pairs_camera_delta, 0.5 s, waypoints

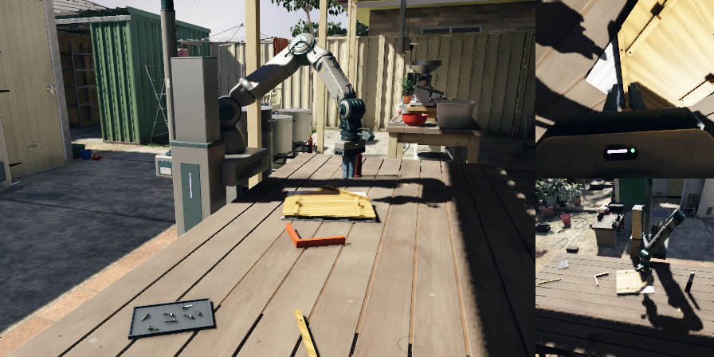R 282 -15 1446, 0 97 26, -78 16 -60, 19. Base. Camera 451, -1 -97 -25

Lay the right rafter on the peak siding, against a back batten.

base forward=-20 left=+0 turn_left=+0.0
